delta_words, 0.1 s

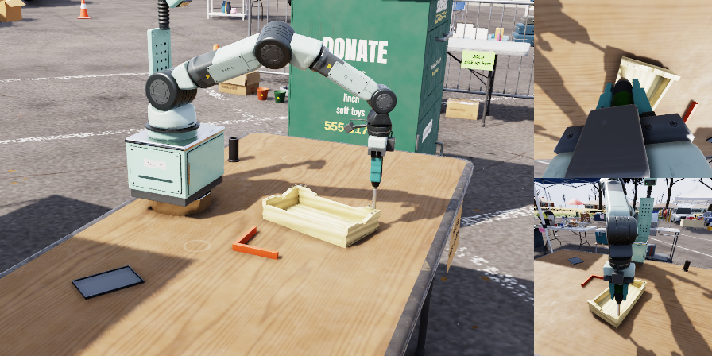R 324 602 1720, 1 100 0, -25 0 -97, 33. Camera 770, 1 34 94, 100 -2 0

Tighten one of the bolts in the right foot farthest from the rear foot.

R left 2 down 7 tipleft 1 close 33
